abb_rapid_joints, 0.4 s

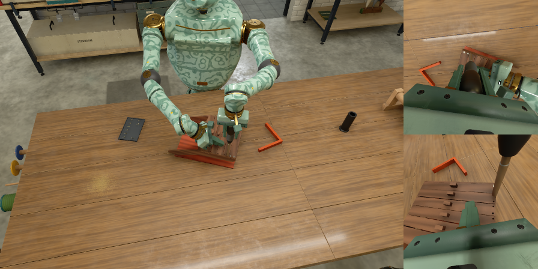R joints 86 -1 -80 44 -83 72 -91, 597 127 91, -13 76 -64, 98 17 1, 0. L joints 103 16 -69 53 128 -135 -96, 651 162 222, -1 -1 -100, -4 -100 1, 34. Torso joints 228. Base. Camera 1370 120 1068, -64 -6 -77, -10 99 0
T_ROB_R: MoveAbsJ [86.0,-0.6,-79.5,44.2,-82.6,71.7,-90.7], vmax, fine, tool0;
T_ROB_R: g_MoveTo 0.0;
T_ROB_L: MoveAbsJ [103.0,15.7,-69.5,52.7,128.2,-135.3,-96.5], vmax, fine, tool0;
T_ROB_L: g_MoveTo 34.0;
Set_torso [228.1];
Set_base [0.0,0.0,0.0];

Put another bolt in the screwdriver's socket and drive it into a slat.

T_ROB_R: MoveAbsJ [85.9,-0.7,-79.6,44.1,-82.6,71.7,-90.7], vmax, fine, tool0;
T_ROB_R: g_MoveTo 3.3;
T_ROB_L: MoveAbsJ [102.8,16.4,-69.6,54.3,128.2,-135.1,-95.7], vmax, fine, tool0;
T_ROB_L: g_MoveTo 0.0;
Set_base [0.0,-0.1,0.0];
